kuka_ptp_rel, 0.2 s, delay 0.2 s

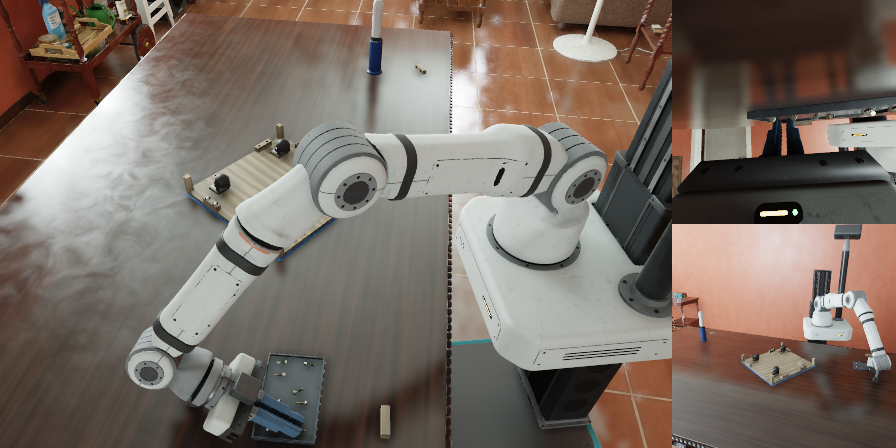R joints -18 69 68 32 96 24, 511 268 18, -82 28 -50, -33 -95 0, 6. Torso joints 455. Base. Camera 486 645 776, -7 -73 -68, -99 10 0

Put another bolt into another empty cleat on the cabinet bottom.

PTP_REL {A1 0.00, A2 -0.35, A3 0.19, A4 0.01, A5 0.12, A6 0.07}
GRIP(3.6)
